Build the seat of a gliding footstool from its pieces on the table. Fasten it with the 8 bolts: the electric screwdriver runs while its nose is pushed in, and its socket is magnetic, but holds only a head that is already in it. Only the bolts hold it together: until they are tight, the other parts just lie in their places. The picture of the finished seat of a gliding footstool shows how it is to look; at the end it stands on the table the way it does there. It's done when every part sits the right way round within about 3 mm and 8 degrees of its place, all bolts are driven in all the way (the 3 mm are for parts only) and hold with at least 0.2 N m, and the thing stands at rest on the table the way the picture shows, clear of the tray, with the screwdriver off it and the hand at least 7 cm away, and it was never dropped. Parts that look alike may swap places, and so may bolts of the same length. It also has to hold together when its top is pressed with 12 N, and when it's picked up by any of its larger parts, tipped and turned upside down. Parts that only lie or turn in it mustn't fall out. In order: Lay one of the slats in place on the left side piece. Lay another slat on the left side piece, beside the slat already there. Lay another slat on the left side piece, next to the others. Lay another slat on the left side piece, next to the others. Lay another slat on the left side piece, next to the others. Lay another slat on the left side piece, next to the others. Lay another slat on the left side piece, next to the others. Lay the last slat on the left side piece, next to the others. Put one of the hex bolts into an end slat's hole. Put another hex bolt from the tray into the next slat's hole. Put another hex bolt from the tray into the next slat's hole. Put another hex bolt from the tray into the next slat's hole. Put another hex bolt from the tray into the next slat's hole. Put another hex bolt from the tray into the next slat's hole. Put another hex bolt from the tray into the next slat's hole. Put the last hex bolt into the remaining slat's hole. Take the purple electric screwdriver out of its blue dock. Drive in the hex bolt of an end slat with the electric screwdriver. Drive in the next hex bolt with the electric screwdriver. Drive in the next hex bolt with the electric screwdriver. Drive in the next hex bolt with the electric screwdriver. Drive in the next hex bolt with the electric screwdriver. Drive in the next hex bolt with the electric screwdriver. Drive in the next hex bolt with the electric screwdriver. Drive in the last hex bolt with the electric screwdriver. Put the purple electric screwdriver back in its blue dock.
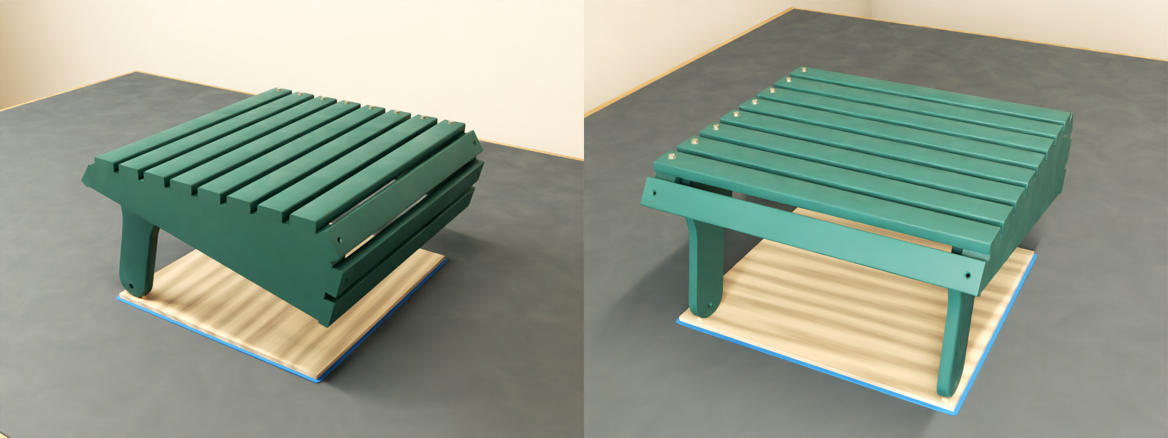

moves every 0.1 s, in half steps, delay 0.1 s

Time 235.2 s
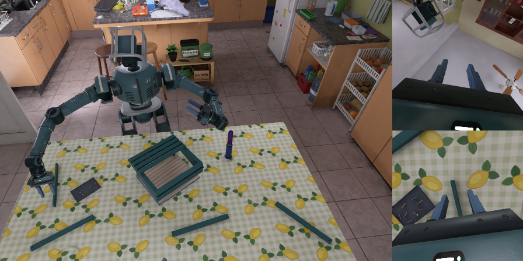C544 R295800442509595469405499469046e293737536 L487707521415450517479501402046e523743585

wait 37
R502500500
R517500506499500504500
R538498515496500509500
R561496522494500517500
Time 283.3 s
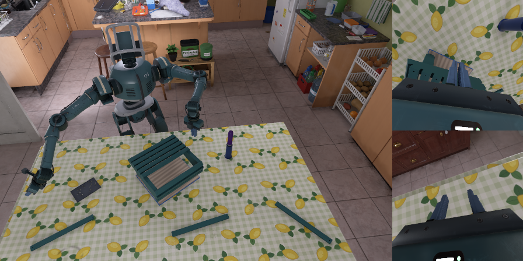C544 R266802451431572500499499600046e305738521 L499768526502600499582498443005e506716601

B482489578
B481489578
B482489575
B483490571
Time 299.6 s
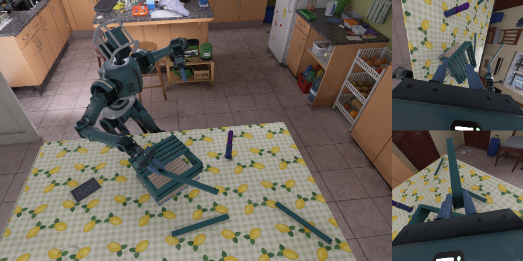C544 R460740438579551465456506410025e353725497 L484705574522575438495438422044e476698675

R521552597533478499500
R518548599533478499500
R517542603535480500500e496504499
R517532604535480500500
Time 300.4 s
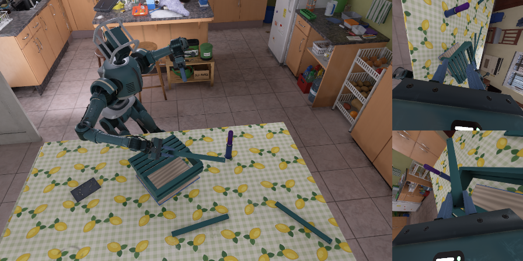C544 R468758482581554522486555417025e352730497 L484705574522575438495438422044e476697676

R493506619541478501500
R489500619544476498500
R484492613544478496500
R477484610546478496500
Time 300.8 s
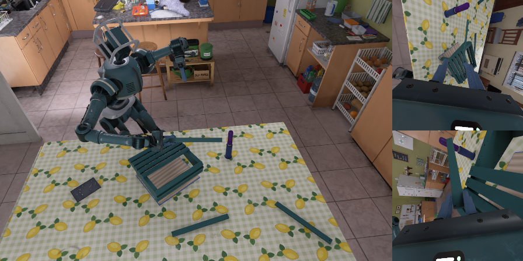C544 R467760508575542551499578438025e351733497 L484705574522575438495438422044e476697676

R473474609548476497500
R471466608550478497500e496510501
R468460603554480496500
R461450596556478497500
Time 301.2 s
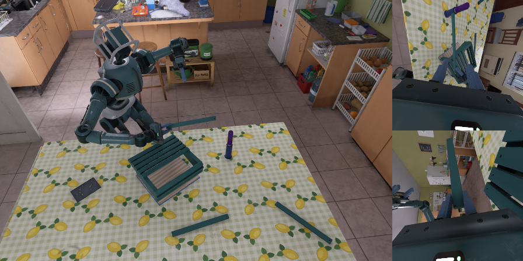C544 R461754532565517574508595471025e349736497 L484705574522575438495438422044e476698676

R456442584558478497500
R455436572562482498500
R456430558566486499500
R455422543568488499500
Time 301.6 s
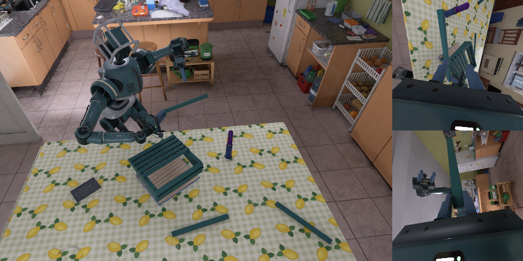C544 R452743550554479582511598517025e347740498 L484705574522575438495438422044e476698675

R458420529567490501500
R465428517569492504500e491508502
R474450506565496505500
R478486499550498505500
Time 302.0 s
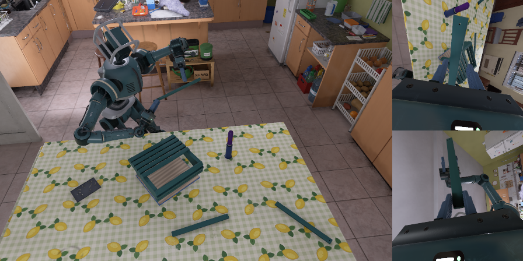C544 R444727556550442564507576564025e344743499 L484705574522575438495437422044e476698675

R481518496532498503500
R490536498515498499500
R498536500
R500520500
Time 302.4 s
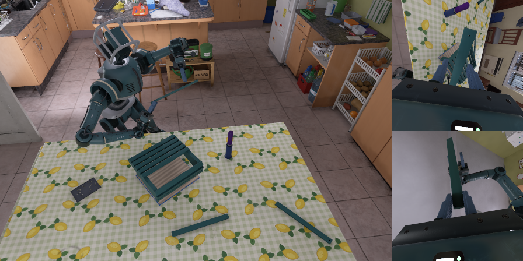C544 R440732556551431551505562578025e344747500 L484705574522575438495438422044e476698675

hold
hold
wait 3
B500500499
B503502493
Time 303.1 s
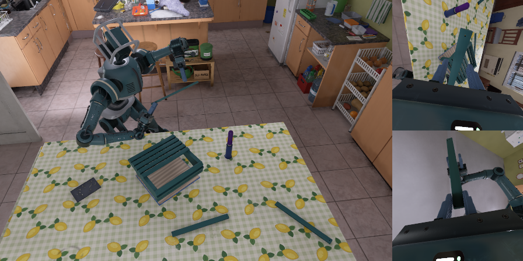C544 R440733556551431552505562578025e344748500 L484705574522575438495438422044e476698675

B506504482
B510507471
B514509460
B518511451
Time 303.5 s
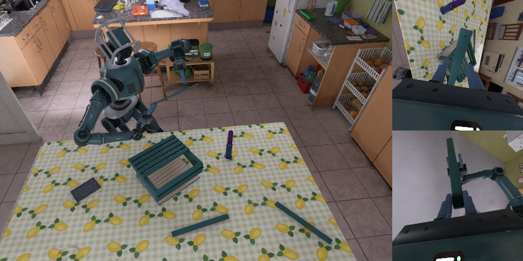C544 R439733552554431548510562578025e341748502 L484705567518575437489438423044e481698671

B520513443
B523515436
B525516430
B527516425
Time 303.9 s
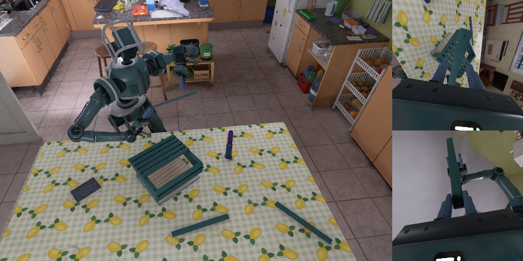C544 R435733542562431538524562574025e329748510 L481705549506575435476438426044e496698652

B527516423
R500500500500500498500 B528517422
B527517423
B527516426
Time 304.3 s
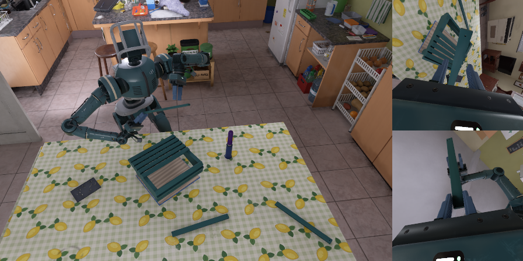C544 R426733530569431522541562567025e316748524 L473705526490575435459438434044e511698623

B525515430
B523514435
B520513442
B517511451
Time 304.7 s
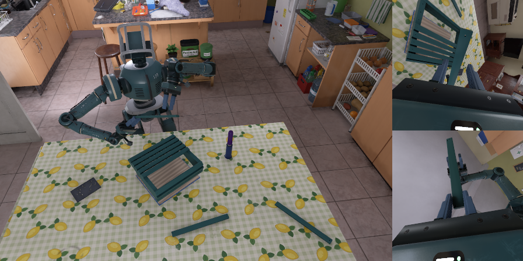C544 R416733522572431507554562557025e307748539 L461705507477576439446438444044e519698594

B514509460
B511507470
B507505481
B503502492
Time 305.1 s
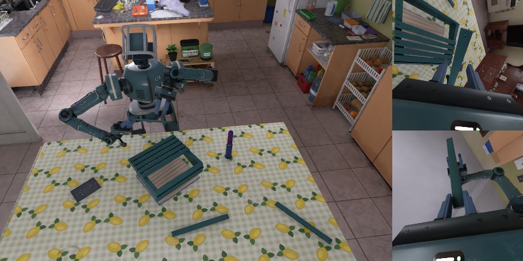C544 R410733518572431499560562550025e304748548 L453705498470576442440438450044e521698576

hold
hold
hold
hold
hold
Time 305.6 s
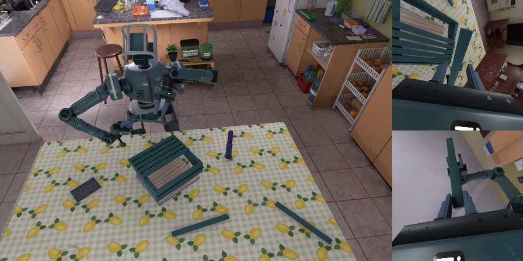C544 R410733518572431499560562550025e303748549 L453705498470575442440438450044e521698574

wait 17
L497506495
L491518484
L488524479
L490522481
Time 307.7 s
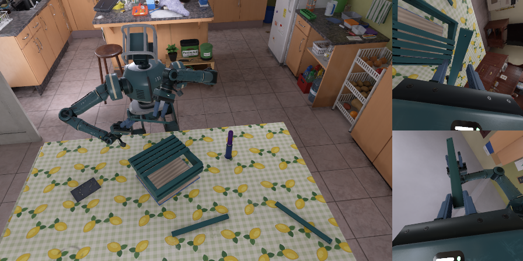C544 R410733518572431499561562550025e303748549 L451708496470575442440438451044e520698573

L493520486
L493518486
L494512488
L499506496
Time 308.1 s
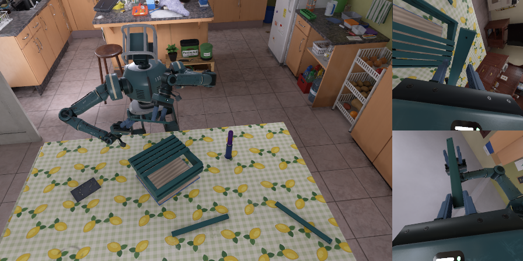C544 R410733518572431499561562550025e303748549 L450712492470575442440438450044e518700570

hold
hold
L500500500500500500460
L500500500500500500460
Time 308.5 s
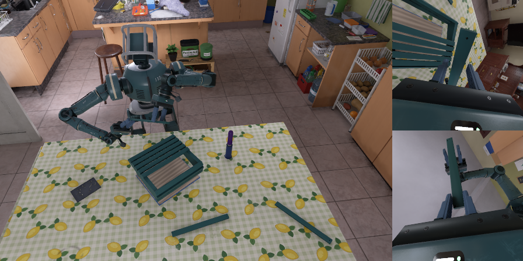C544 R410733518572431499560562550025e303748549 L450712492470575442440437451044e518701570

L500500500500500500460
L500500500500500500467
hold
hold
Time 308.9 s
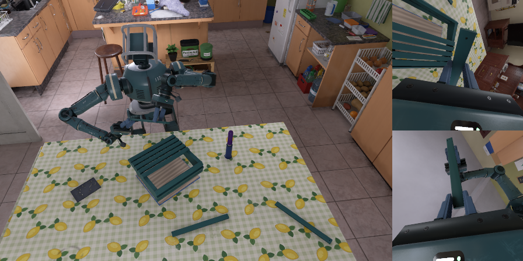C544 R410733518572431499560562550025e303748549 L450712492470575442440437451025e518701570

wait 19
R500500500500500500521
hold
hold
hold
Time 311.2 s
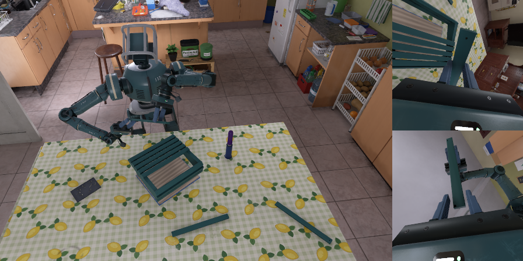C544 R410733518572431499560562550043e303748549 L450712492470575442440438450025e518701570

R498502500 L500496502
R489510502 L506488510
R479520501 L513486515504498501500
R469530501 L519508506513486507500
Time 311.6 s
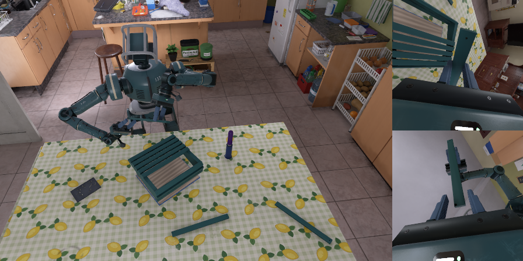C544 R408735518572431499560562550046e303748550 L451711493470576442440438450025e519700571

R463536500 L523538491523470516500
R465526500500502500500 L530566478532458520500
R473512502500504500500 L537578474536452521500
R485502501 L540580476536448521500
